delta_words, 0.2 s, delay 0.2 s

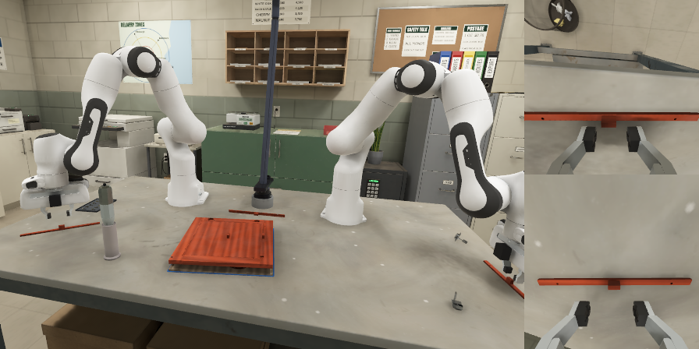R -717 434 1013, 0 100 0, 87 0 49, 48. L 710 458 741, 0 100 0, -13 0 -99, 34. Camera 494, 1 25 97, 100 -3 0

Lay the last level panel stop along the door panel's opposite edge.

R right 0 L right 1 down 16 away 4 tipaway 0
